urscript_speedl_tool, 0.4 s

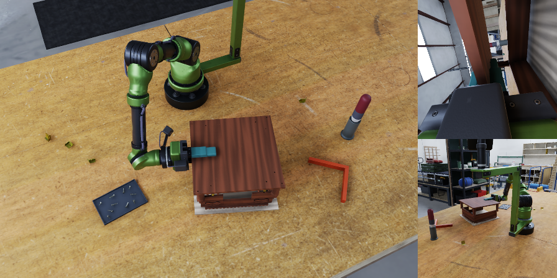R 18 959 630, 100 -3 7, 3 100 1, 12. Camera 1097, 1 81 58, 100 -1 0

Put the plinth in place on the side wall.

speedl(in_tool([0.000, 0.006, 0.012, -0.06, 0.00, 0.00]), a=5)
rq_move(255)
